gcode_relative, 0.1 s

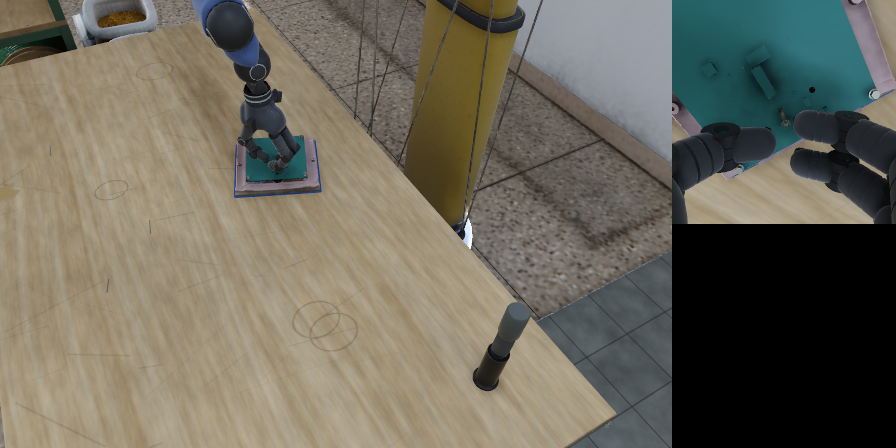R 567 158 830, -4 5 -100, -56 83 7, 11, tips 0 -17 159, 15 16 160, -15 16 160. Base. Camera 895 1080 1696, -32 -58 -75, -88 48 1

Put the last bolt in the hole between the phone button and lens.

G91 G1 X0.1 Y0.1 Z-2.9 A0.2 B0.2 C-2.4 S8.9
M100 (index) 0.0 -1.0 -0.2
M100 (middle) 0.0 -1.1 0.1
